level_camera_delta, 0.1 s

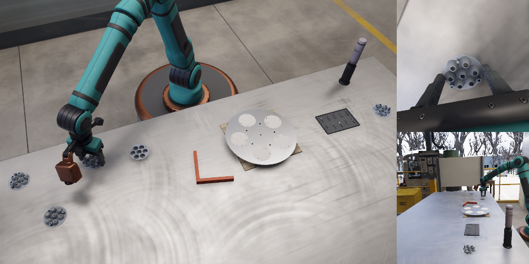R -390 1034 700, 0 100 -1, 95 0 -30, 74. Base. Camera 1046, 0 78 63, 100 0 0

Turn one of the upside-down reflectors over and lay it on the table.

R500491500500500500494 B500500500
